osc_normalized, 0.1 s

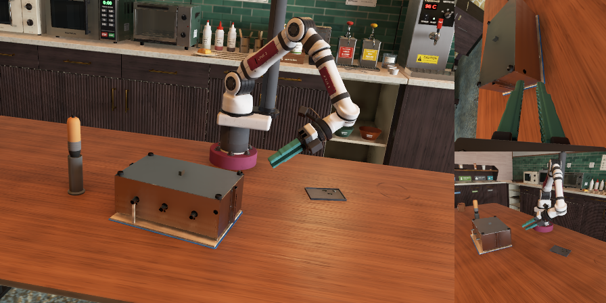R 324 154 905, 33 -75 -57, -68 24 -70, 19. Camera 1500 181 1355, -93 -13 -35, -16 98 8

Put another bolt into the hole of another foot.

[-0.043, 0.060, -0.024, 0.117, -0.112, -0.140, 0.60]
